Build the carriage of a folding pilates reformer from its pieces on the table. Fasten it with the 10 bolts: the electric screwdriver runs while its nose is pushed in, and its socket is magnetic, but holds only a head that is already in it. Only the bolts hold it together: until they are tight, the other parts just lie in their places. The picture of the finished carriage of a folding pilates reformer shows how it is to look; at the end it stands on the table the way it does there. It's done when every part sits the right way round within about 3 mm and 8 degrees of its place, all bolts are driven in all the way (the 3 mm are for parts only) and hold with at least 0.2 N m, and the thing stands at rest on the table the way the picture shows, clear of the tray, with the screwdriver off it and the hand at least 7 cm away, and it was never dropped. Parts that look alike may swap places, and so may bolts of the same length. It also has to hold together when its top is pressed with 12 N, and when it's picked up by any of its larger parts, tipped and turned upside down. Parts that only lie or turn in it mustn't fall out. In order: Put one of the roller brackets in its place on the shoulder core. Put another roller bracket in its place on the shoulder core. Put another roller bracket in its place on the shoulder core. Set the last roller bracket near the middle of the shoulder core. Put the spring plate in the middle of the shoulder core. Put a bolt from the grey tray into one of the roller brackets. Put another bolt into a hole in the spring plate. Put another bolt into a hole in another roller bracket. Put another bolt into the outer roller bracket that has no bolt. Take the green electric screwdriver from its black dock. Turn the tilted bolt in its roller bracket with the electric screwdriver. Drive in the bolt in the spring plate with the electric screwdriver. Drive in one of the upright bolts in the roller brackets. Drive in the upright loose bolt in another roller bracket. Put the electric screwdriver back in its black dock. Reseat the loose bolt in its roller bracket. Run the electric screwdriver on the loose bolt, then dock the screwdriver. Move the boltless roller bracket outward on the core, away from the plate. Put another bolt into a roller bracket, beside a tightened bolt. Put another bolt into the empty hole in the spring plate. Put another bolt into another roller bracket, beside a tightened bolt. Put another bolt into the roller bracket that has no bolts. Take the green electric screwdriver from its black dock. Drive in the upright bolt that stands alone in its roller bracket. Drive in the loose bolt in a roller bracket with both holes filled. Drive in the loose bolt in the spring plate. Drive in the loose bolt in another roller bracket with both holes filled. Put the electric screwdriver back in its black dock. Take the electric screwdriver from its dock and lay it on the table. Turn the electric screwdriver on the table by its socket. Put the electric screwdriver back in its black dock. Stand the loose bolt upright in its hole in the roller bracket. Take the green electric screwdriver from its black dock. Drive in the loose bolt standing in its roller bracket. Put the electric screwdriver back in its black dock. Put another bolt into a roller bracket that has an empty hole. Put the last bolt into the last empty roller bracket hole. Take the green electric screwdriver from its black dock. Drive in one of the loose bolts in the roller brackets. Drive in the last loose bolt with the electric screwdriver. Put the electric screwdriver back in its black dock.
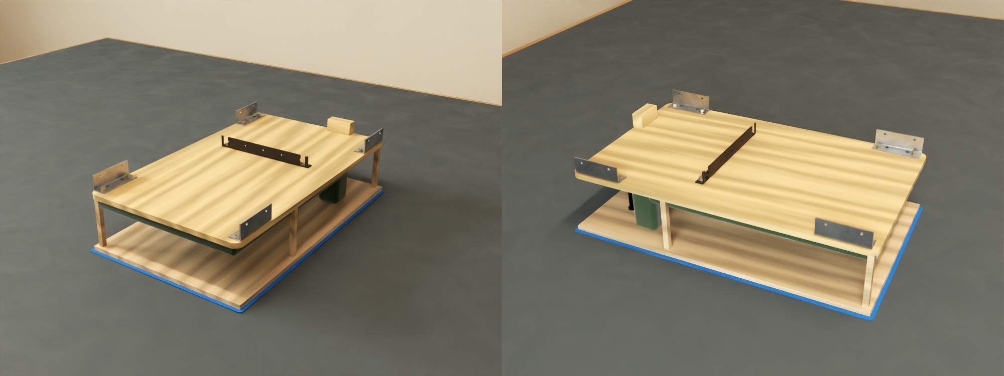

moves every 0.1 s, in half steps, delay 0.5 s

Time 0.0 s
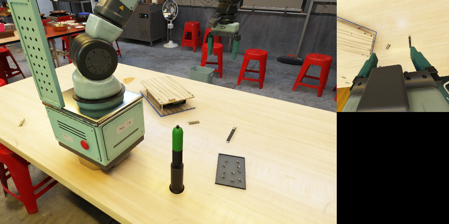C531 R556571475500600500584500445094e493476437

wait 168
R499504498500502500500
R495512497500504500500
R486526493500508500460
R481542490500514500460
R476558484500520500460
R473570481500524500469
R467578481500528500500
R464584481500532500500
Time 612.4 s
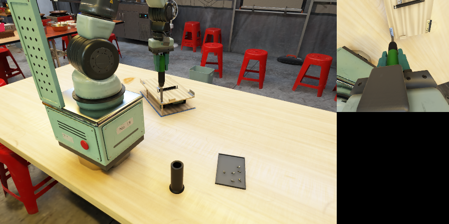C531 R492586478499600500591501542030e470464433

hold
hold
hold
hold
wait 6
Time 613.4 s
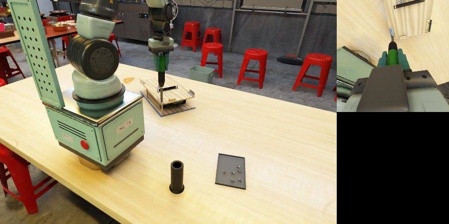C531 R492586478499600500591501542030e470464433

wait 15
R500506500
R500502500
R500500500
hold
R500502500
R500500500
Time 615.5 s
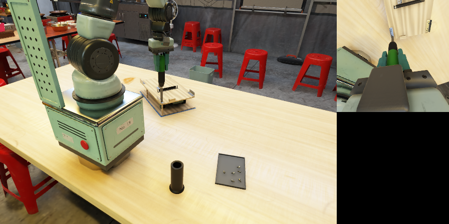C531 R492586478499600500591501542030e470464433

hold
R500500500
hold
R498500501
hold
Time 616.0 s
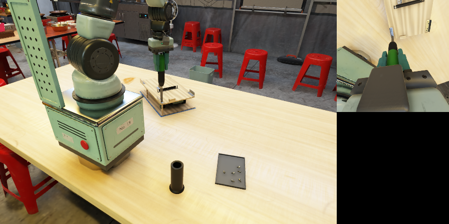C531 R492586479499600500591501542030e469464433

R500500500
R500498500
hold
hold
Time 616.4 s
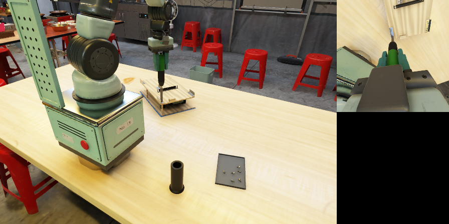C531 R492585479500600500591500542030e469463432

R500500500
hold
hold
hold
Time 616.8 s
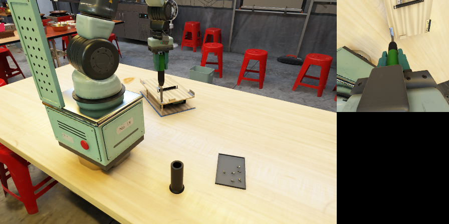C531 R492585479500600500591500542030e469463432

hold
hold
hold
hold
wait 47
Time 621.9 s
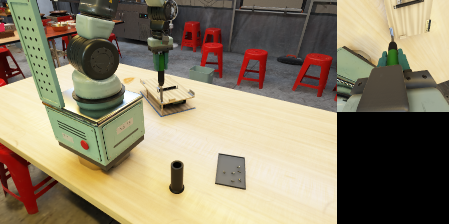C531 R492585479500600500591500542030e469463432

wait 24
R502502499
R503504497
R505506496
R503508497
R502508499
R500508497
hold
hold
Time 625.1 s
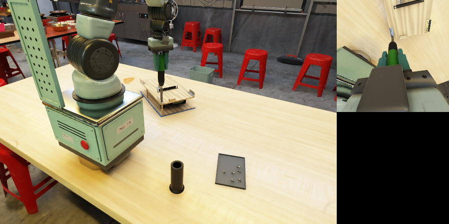C531 R492585478499600500591501542030e469464432

hold
R502508499
hold
R502506499
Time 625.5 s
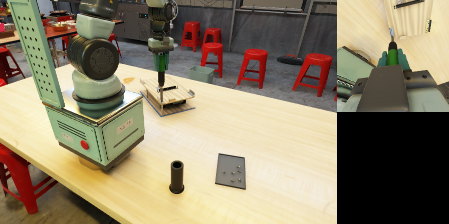C531 R492586478499600500591501542030e470464433

hold
hold
hold
hold
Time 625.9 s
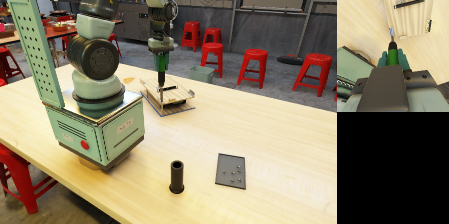C531 R492586478499600500591501542030e470464433

hold
hold
hold
hold
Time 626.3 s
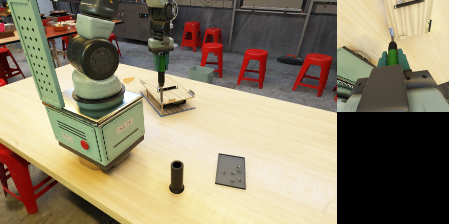C531 R492586478499600500591501542030e470464433

hold
hold
hold
hold
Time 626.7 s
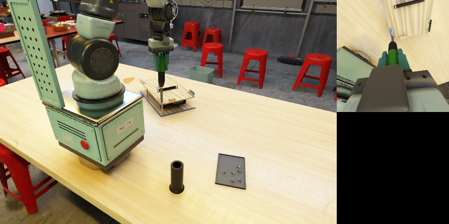C531 R492586478499600500591501542030e470464433

hold
hold
hold
hold
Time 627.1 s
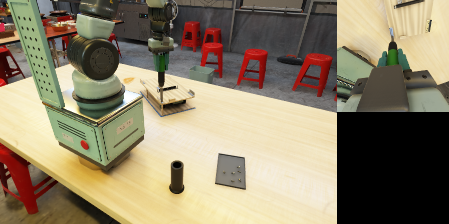C531 R492586478499600500591501542030e470464433

hold
hold
hold
hold
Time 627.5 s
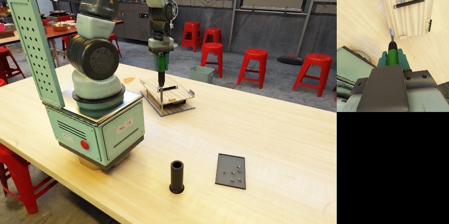C531 R492586478499600500591501542030e470464433

hold
hold
hold
hold
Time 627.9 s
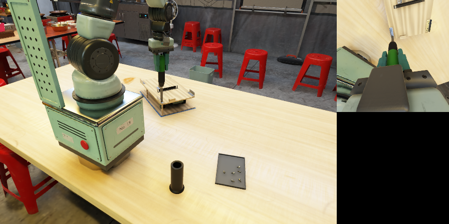C531 R492586478499600500591501542030e470464433

hold
hold
hold
hold
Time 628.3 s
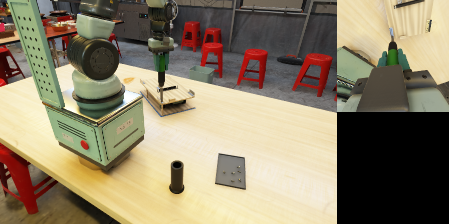C531 R492586478499600500591501542030e470464433

hold
hold
hold
hold
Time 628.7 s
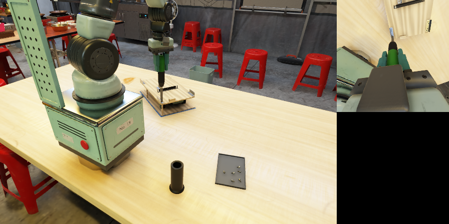C531 R492586478499600500591501542030e470464433

R502506499
hold
hold
hold
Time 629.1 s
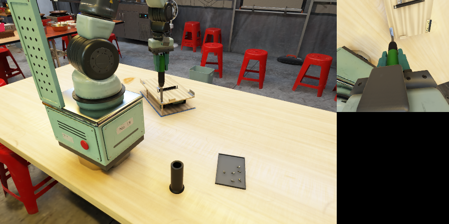C531 R492586478499600500591501542030e470464433

hold
hold
hold
hold
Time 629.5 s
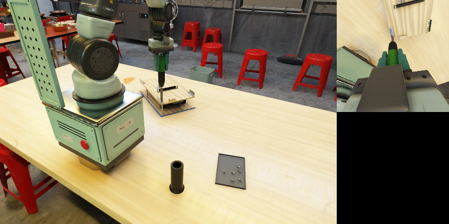C531 R492586478499600500591501542030e470464433

hold
hold
hold
hold
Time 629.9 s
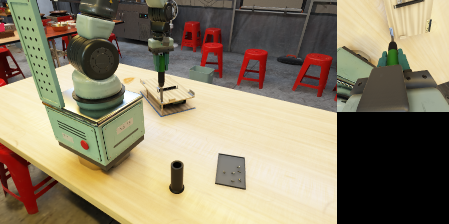C531 R492586478499600500591501542030e470464433

hold
hold
hold
hold
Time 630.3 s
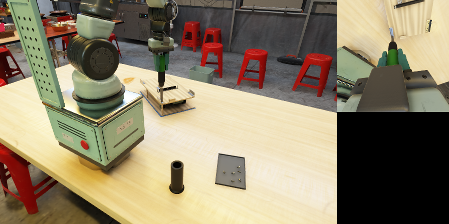C531 R492586478499600500591501542030e470464433

hold
hold
hold
hold
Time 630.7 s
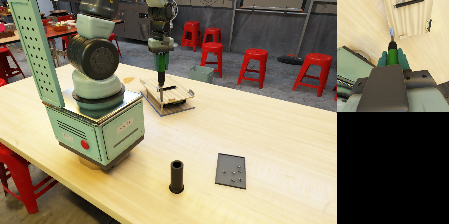C531 R492586478499600500591501542030e470464433

hold
hold
hold
hold
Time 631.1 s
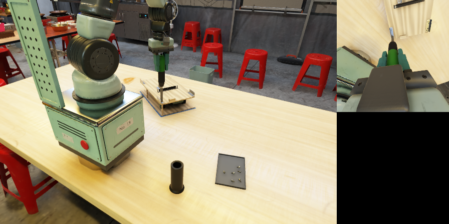C531 R492586478499600500591501542030e470464433

hold
hold
hold
hold
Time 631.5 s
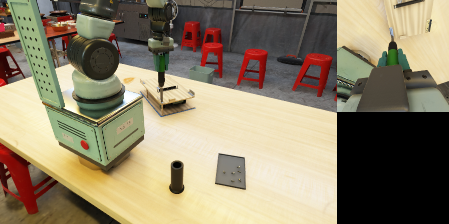C531 R492586478499600500591501542030e470464433

hold
hold
hold
hold
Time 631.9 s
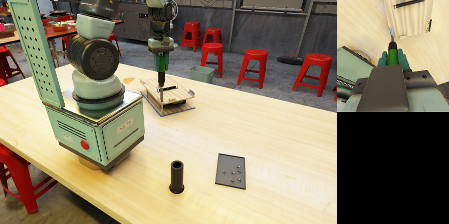C531 R492586478499600500591501542030e470464433

hold
hold
hold
hold
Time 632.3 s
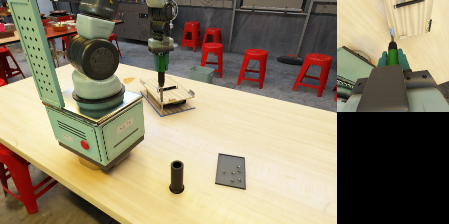C531 R493586478499600499591501542030e470464433

hold
hold
hold
hold
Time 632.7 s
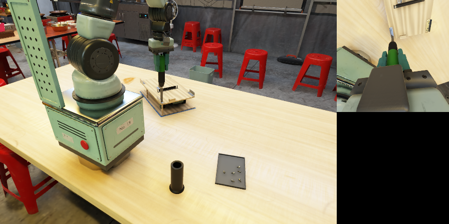C531 R492586478499600500591501542030e470464433

hold
hold
hold
hold
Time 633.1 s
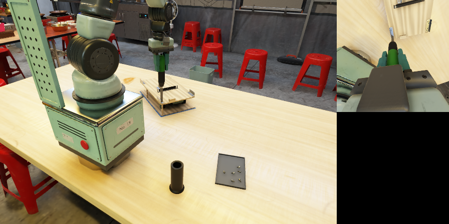C531 R492586478499600500591501542030e470464433

hold
hold
hold
hold
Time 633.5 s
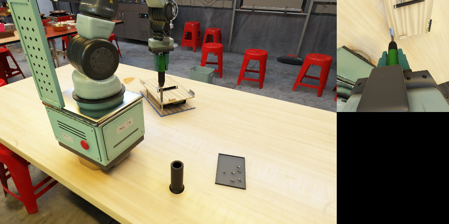C531 R492586478499600500591501542030e470464433

hold
hold
hold
hold
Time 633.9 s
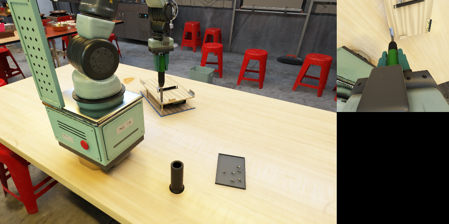C531 R492586478499600500591501542030e470464433

R502504499
R502502499
R502502499
R500502497
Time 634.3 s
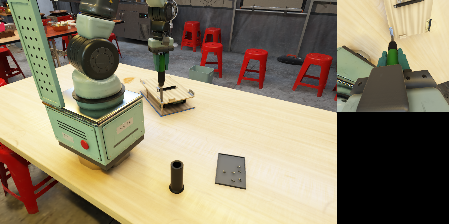C531 R492586478499600500591501542030e470464433

R500500500
hold
R500500503
hold
